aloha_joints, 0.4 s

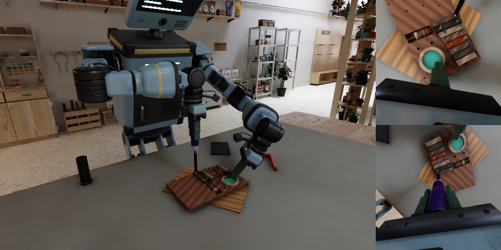R joints 105 20 -90 106 -96 89 7, 422 -30 193, 1 1 -100, 98 -19 1, 35. L joints 79 12 -63 50 86 -89 -101, 533 72 44, -34 -41 -84, -77 64 0, 0. Torso joints 456. Base. Camera 1022 -445 472, -80 51 -31, 55 83 -3
[1.371, 0.215, -1.093, 0.867, 1.506, -1.549, -1.755, 0.00, 1.832, 0.345, -1.566, 1.843, -1.674, 1.557, 0.118, 0.31, 0.456, 0.000, 0.000, 0.000]

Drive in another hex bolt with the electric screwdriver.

[1.365, 0.210, -1.100, 0.854, 1.497, -1.541, -1.761, 0.00, 1.834, 0.342, -1.566, 1.838, -1.673, 1.560, 0.117, 0.18, 0.456, 0.000, 0.000, 0.000]
